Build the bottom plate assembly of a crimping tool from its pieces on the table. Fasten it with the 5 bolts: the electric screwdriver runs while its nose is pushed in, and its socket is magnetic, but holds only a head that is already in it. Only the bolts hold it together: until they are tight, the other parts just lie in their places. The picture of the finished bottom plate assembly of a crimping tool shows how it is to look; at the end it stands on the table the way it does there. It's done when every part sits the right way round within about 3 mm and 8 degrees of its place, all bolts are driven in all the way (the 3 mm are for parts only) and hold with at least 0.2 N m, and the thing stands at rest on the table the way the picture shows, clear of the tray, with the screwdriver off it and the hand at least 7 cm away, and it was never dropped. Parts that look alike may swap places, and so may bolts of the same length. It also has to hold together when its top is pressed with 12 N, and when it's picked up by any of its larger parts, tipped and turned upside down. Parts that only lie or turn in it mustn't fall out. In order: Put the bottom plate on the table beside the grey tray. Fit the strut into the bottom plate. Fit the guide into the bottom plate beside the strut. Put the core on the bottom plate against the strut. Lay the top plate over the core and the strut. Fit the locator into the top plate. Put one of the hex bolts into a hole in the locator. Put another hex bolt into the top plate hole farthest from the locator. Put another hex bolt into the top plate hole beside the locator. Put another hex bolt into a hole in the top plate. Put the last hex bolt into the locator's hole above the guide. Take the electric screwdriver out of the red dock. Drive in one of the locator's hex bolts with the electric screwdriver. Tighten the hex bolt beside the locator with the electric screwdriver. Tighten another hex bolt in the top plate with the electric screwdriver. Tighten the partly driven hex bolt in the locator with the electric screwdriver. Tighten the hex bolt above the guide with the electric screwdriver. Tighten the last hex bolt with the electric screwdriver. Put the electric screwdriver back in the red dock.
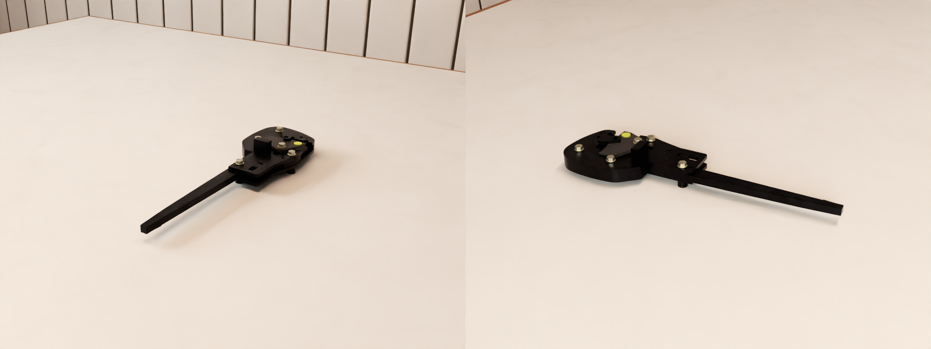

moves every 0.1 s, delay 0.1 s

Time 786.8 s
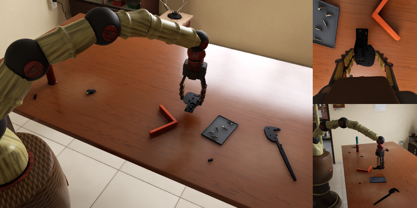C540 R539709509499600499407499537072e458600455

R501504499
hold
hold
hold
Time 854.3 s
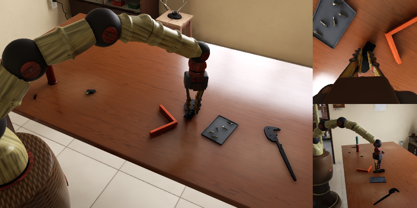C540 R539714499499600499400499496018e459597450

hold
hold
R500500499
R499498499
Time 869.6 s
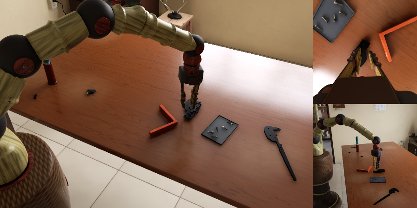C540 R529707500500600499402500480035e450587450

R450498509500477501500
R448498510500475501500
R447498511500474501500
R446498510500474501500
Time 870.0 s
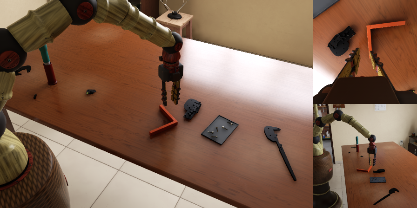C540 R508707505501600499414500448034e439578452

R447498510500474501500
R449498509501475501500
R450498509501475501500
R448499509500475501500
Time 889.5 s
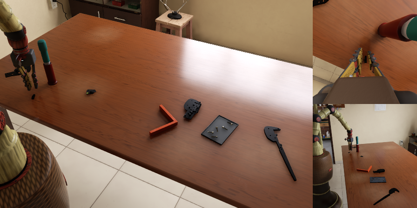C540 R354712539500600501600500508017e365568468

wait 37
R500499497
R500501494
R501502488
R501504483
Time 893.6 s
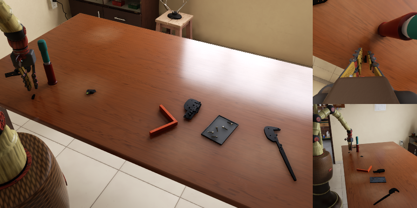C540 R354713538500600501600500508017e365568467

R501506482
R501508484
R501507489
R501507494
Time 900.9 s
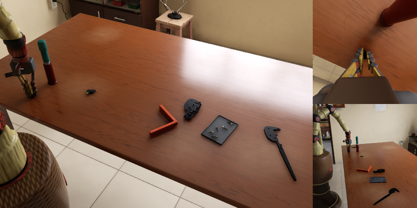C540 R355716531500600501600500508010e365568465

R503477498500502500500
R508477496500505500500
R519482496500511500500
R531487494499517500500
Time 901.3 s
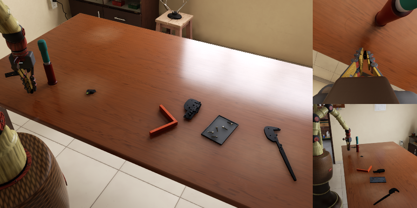C540 R358708530499600501600501500010e368563460

R542493492499524500500
R550496490500528499500
R553498490500530499500
R554497490500531499500
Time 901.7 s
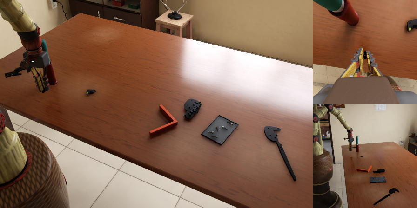C540 R378706527499600501593501463010e377560457

R554499489500531499500
R554499490500531498500
R554499490500531498500
R554499490500531499500
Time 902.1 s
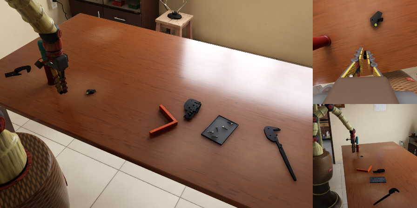C540 R400706523500600501568501427010e387560455

R555498490500531499500
R555498491500530499500
R555498491500530499500
R555499490499531499500
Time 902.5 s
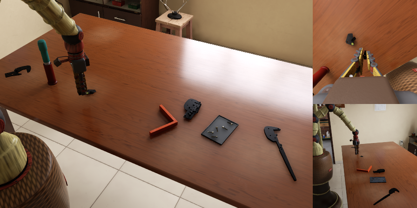C540 R422706519500600501530501405010e397561454

R555499489499531498500
R555498490500531498500
R557499489500532499500
R559498490500533499500
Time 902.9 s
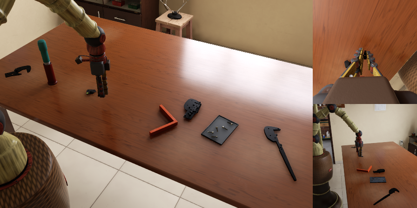C540 R445706515500600500485500401010e408563453

R558498489500533499500
R557497490500532498500
R555497490500531498500
R554498491500531499500
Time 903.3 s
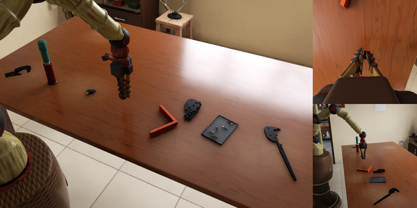C540 R469706512500600500443500418010e420567453

R554499491500531499500
R555499491500531499500
R554500491500531499500
R554499491500531499500
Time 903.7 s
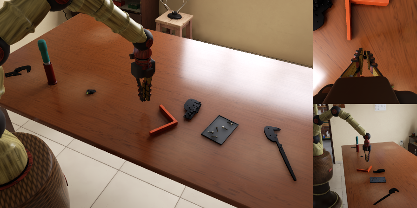C540 R491706509500600499413499451010e432573452

R554499490500530499500
R555498490500530499500
R554498490500531499500
R555498491500531498500
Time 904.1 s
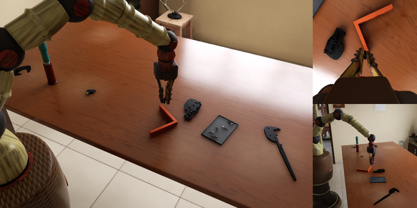C540 R514706505499600499400499493010e444582452

R554499490500531498500
R552500490500530499500
R547501491501527499500
R539504492501522499500
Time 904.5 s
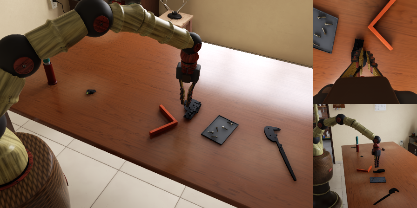C540 R536707502499600499406499535010e456593451

R527507494500515499500
R515510496500509499500
R506509499
R501506500
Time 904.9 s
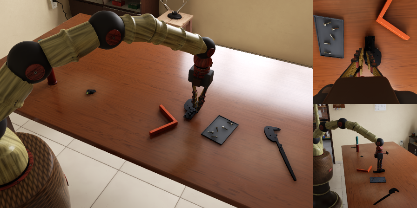C540 R544711501499600499413500549010e461600451

R499502500500500499500
hold
R499498499
hold
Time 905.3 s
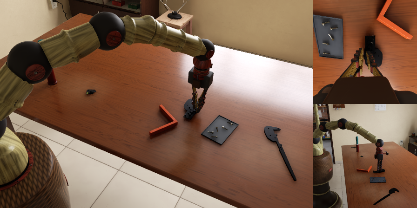C540 R544712501500600499413500550010e461601451

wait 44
R498500499
R498501499
R498501499
R499500499
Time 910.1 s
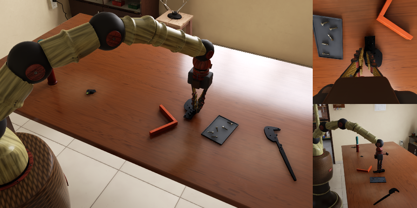C540 R544713501500600499413500549010e461601451

R499500499
R499500499
R499500498
R499501498
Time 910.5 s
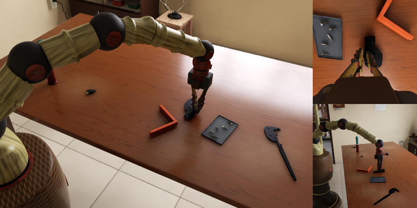C540 R544714501500600499413500549010e461601451

R499502498
R499501499
hold
hold
hold
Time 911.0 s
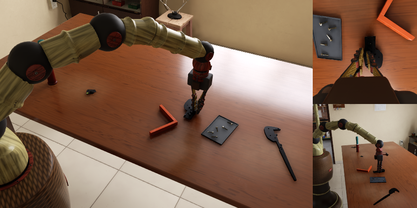C540 R544715501500600499413500549010e461601452

hold
hold
R500499499500500500514
R500499499500500500505
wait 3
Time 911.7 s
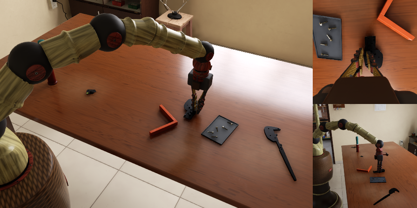C540 R544715501500600499413500549016e462602452

hold
hold
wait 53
R498498499
R498495499
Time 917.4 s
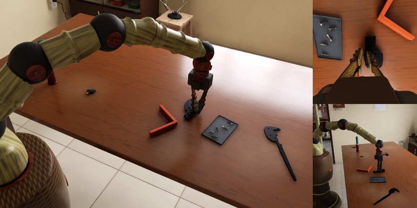C540 R544715501500600499413500549015e462602452

R499491499
R500485499500498500500
R500486500500492500540
R500490502500484500540
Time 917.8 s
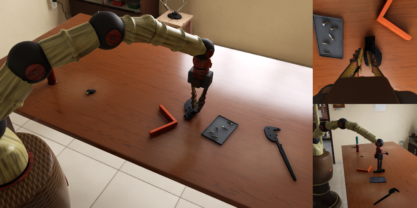C540 R544710501500600499411500545016e461599451

R500495504500477501540
R500498505500473501540
R499499506500470500540
R499499506501468500540
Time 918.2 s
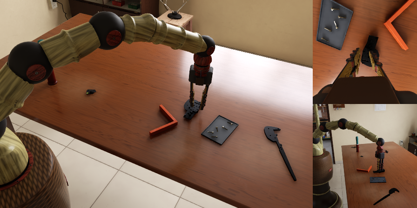C540 R544710503499600498400500510040e461601453

R500498506501467500540
R500500505500468500540
R500500505500470500539
R500500505500471500500
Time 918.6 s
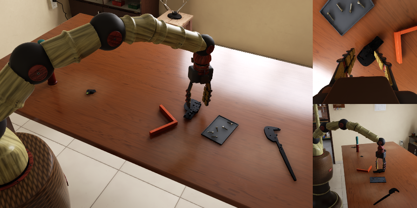C540 R544710506500600499407499465076e461603454

R500501504500475500500
R499504502500483500500
R499505500500492500500
R499504499
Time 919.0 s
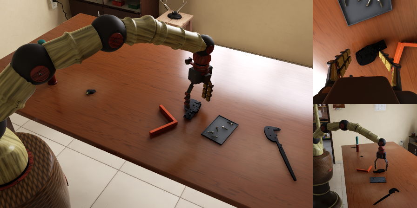C540 R544712507500600499419499441097e462605455

R499502499
R499500499501500500500
hold
hold
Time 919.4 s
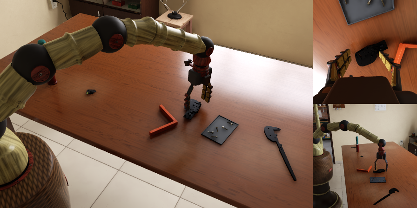C540 R544713507500600499419500441097e462605455

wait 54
R500499498500503500500
R501500497500506500500
R502500496500510500500
R503500495500512500500
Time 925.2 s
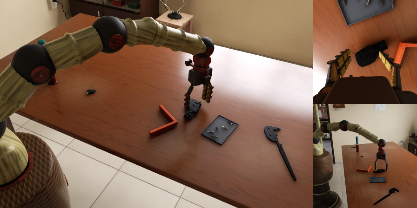C540 R544714507500600499416499446097e462606455

R503500495500511499500
R502500496500509499500
hold
R500498498
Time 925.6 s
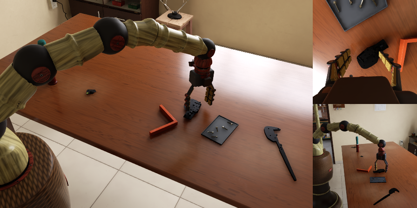C540 R546715506501600499409500459097e463606454

hold
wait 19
R499499499
R499501499
R499503499
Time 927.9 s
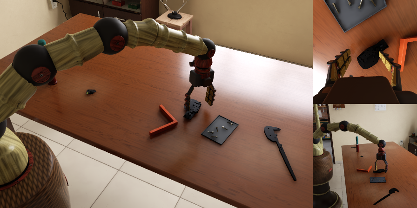C540 R546715505501600499409500459097e463606454

R500503499
R500502498
R499501498
R499500498
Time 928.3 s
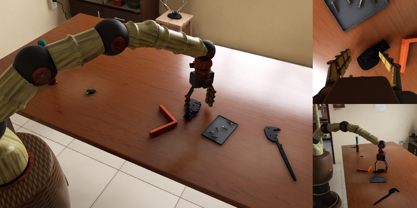C540 R546717505501600499409500459097e463607455

R500499499
hold
R500498500
R500498500
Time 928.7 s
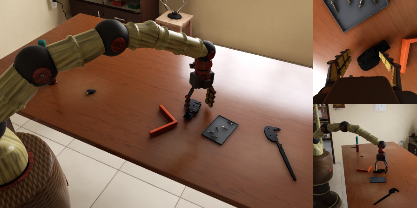C540 R546717506501600499409500459097e463608455

R500498500
R500498500
hold
hold
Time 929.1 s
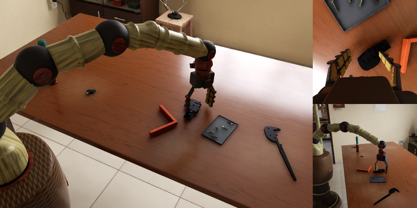C540 R546717506501600499409500459097e464608455

hold
hold
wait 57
R499498500
hold
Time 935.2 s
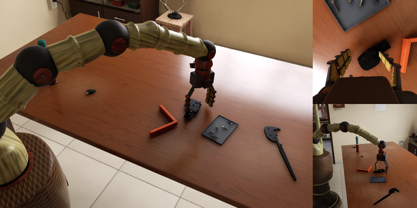C540 R546717506501600499409500459097e464608455

hold
hold
R500498500
hold
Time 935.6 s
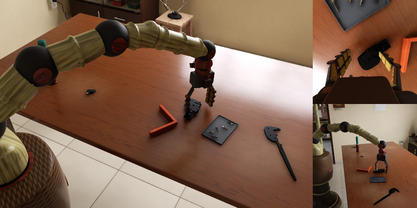C540 R546717506501600499409500459097e464608455

hold
hold
hold
hold
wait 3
